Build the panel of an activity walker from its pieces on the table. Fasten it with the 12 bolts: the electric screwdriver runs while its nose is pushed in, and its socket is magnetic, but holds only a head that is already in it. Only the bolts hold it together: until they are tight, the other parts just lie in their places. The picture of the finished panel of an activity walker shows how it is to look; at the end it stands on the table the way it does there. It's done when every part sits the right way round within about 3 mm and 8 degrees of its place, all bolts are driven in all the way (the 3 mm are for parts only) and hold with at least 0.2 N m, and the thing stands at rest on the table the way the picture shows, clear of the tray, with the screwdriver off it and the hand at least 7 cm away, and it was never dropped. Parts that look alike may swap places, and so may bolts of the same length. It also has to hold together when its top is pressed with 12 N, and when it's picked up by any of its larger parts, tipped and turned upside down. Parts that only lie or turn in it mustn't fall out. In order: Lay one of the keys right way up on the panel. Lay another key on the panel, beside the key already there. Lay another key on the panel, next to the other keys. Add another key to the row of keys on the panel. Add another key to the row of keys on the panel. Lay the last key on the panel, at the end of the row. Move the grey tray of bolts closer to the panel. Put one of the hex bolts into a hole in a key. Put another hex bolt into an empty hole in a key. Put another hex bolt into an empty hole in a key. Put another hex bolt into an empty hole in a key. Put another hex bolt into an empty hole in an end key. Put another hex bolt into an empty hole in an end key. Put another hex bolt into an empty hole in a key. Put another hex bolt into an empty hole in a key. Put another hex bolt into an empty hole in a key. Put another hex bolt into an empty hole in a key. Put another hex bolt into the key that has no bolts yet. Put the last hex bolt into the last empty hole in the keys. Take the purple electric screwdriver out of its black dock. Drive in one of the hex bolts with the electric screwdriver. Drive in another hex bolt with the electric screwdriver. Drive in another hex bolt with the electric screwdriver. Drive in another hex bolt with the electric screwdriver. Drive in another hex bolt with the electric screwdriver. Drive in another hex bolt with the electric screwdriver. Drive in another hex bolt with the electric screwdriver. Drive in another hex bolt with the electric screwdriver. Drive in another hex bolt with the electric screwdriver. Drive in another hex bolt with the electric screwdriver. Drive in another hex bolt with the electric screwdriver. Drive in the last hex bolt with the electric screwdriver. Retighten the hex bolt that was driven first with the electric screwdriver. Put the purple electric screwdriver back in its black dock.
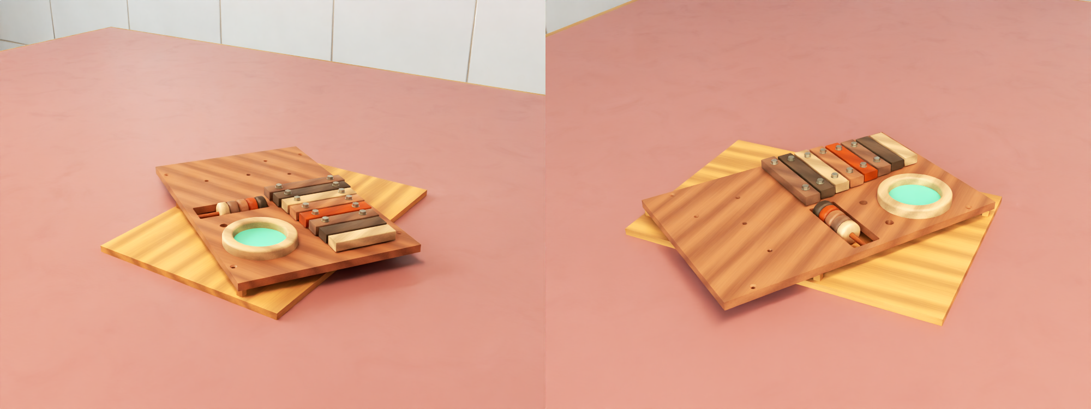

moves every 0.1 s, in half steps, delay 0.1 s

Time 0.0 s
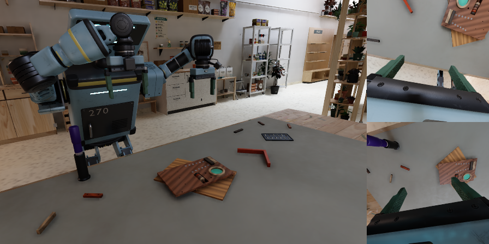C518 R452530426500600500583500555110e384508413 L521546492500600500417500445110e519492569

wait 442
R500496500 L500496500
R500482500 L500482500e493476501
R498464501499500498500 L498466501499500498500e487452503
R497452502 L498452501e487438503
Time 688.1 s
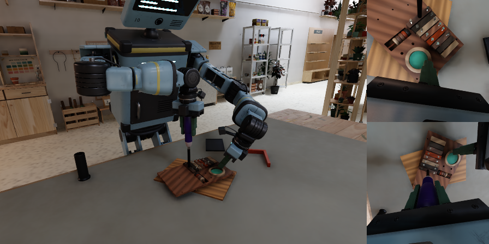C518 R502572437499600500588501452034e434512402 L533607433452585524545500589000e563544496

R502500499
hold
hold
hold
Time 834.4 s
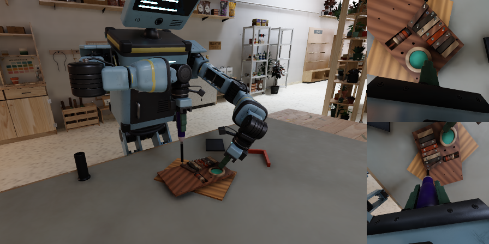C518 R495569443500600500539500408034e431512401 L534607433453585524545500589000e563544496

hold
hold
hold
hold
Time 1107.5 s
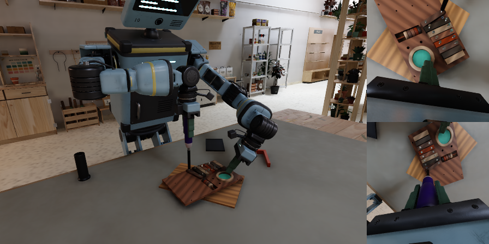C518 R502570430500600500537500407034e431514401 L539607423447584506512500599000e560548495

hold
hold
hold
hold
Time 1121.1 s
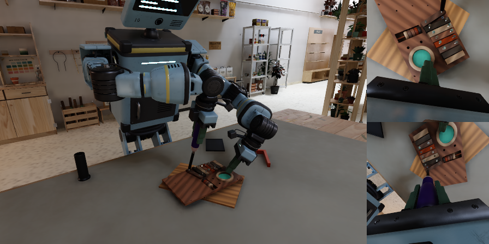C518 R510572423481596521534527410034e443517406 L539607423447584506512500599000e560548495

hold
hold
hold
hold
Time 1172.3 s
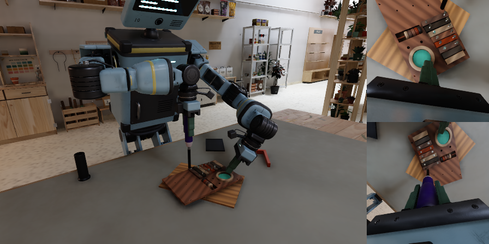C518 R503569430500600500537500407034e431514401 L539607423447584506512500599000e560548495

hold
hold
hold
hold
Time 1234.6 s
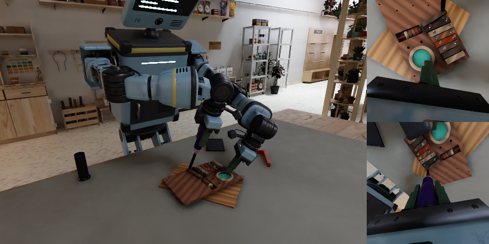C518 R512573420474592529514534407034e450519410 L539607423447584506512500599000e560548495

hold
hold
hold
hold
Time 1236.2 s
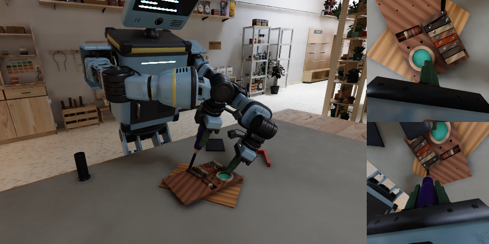C518 R512573420474592529514534407034e450519410 L539607423447584506512500599000e560548495

R500500497502500499500
R500500497503500498500
hold
R500500500502500499500
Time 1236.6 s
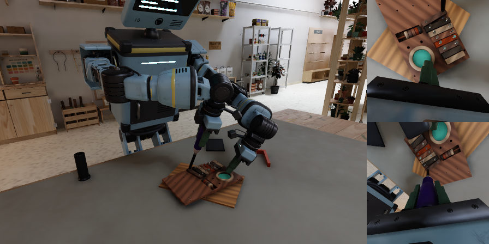C518 R512573420475592530515535407034e449519410 L539607423447585506512500599000e560548495

R500500500502502499500
R500500497503502498500
R502498499502500496500
R500496503499500496500
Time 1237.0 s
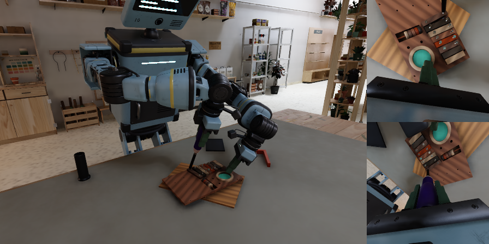C518 R512573420477592532515536408034e448519409 L539607423447584506512500599000e560548496

R497496505496500495500
R497496505495500494500
R497496505495500494500
R497496505493502495500
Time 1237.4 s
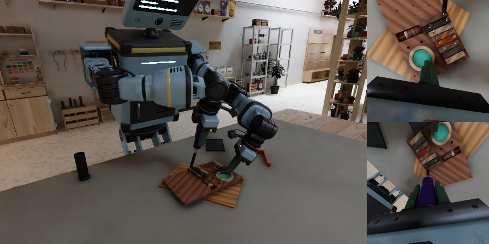C518 R511572421480594529516533407034e445519408 L539607423447585506512500599000e560548495

R497498505495500497500
R497496505495500497500
R497496505495500497500
R498496507495500494500
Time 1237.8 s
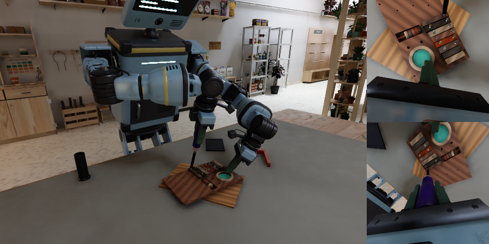C518 R510571423484596524517527405035e442518406 L539607423447584506512500599000e560548496

R498496507496500495500
R497496505495500497500
R497498505495500497500
R496498508495500497500
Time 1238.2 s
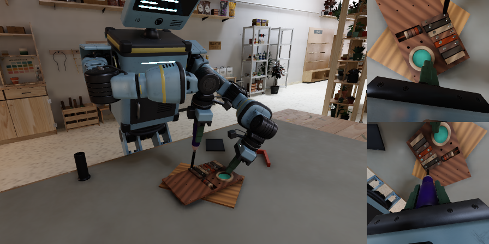C518 R509571424488597520518522404035e439518404 L539607423447584506512500599000e560548495

R496498508495500497500
R497498505495500497500
R497496505495500497500
R496496508495500497500
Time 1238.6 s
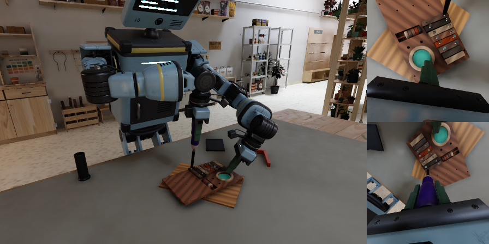C518 R508571426491598516518518403035e437517404 L539607423447584506512500599000e560548496

R496498508495500497500
R495498507495500497500e492490496
R495498507495500497500
R497498505495500497500
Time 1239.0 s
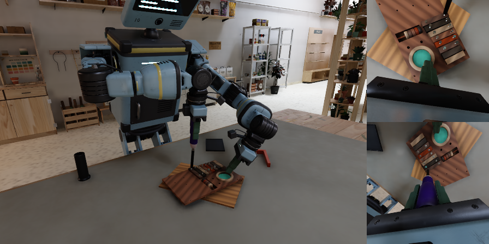C518 R507570428493599512519513403035e436516403 L539607423447584506512500599000e560548495

R497500505495500497500
R495498507495500497500
R496498508495500497500
R498498507495500497500
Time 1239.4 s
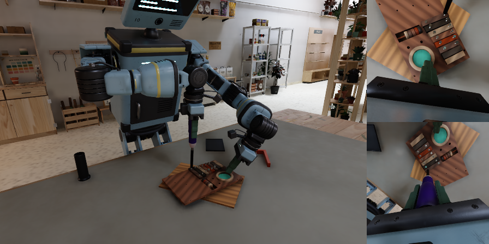C518 R506570430497600507519508402035e434515402 L539607423447584506512500599000e560548495

R497498505495500497500
R495500507493500498500
R495500507493500498500
R496500508495500497500
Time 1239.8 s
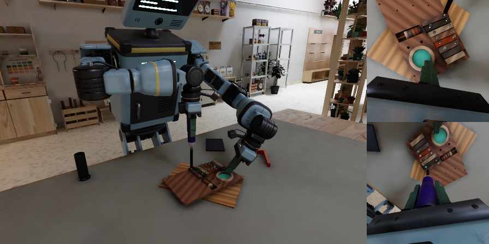C518 R505570431499600503519503402035e433515402 L539607423447585506512500599000e560548495

R497500505495500497500
hold
hold
hold
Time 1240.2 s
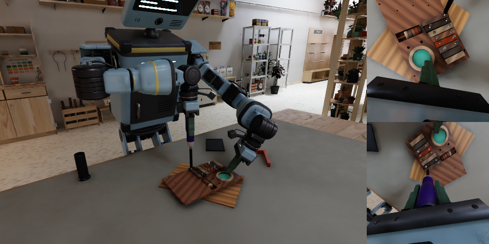C518 R504570432501600499519499402035e433514402 L539607423447585506512500599000e560548495

hold
R502500499
hold
hold
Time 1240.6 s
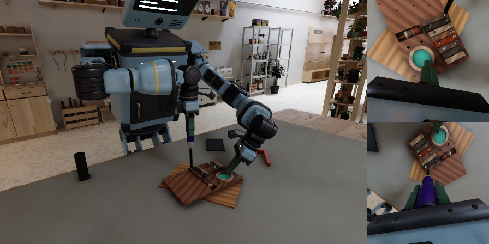C518 R504570432501600499519499402035e433514402 L539607423447585506512500599000e560548495

hold
hold
hold
hold
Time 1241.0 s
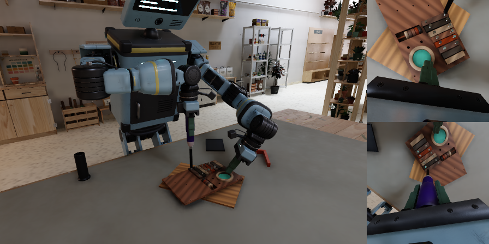C518 R504570432501600499519499402035e433514402 L539607423447585506512500599000e560548495

hold
hold
hold
hold
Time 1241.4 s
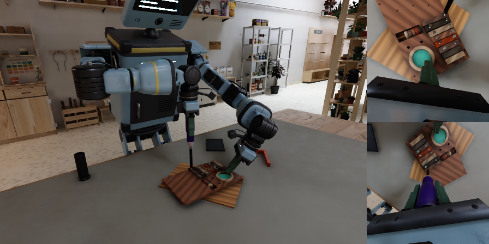C518 R504570432501600499519499402035e433514402 L539607423447585506512500599000e560548495

hold
hold
hold
hold
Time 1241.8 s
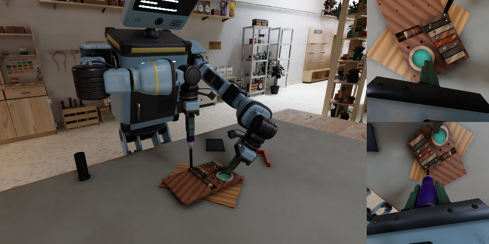C518 R504570432501600499519499402035e433514402 L539607423447585506512500599000e560548495

hold
hold
hold
hold
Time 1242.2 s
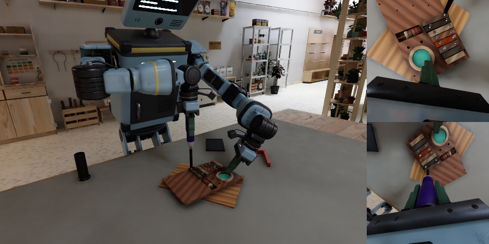C518 R504570432501600499519499402035e433514402 L539607423447585506512500599000e560548495

hold
hold
hold
hold
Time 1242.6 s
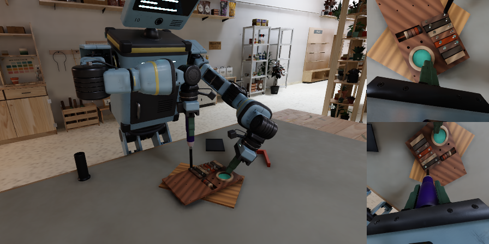C518 R504570432501600499519499402035e433514402 L539607423447585506512500599000e560548495

hold
hold
hold
hold
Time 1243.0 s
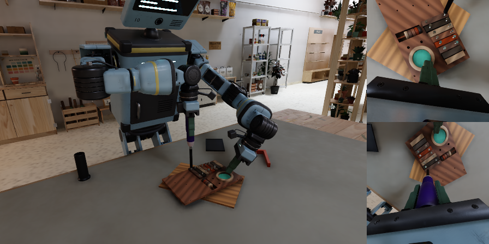C518 R504570432501600499519499402035e433514402 L539607423447585506512500599000e560548495

hold
hold
hold
hold
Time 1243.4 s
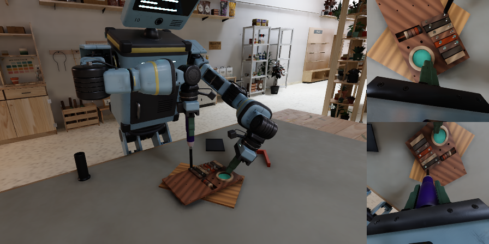C518 R504570432501600499519499402035e433514402 L539607423447585506512500599000e560548495

hold
hold
hold
hold
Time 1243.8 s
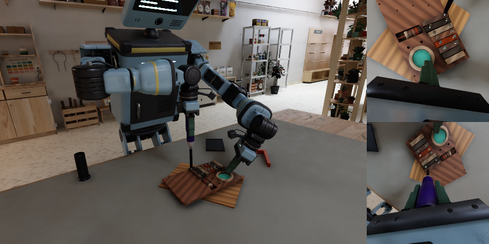C518 R504570432501600499519499402035e433514402 L539607423447585506512500599000e560548495

hold
hold
hold
hold
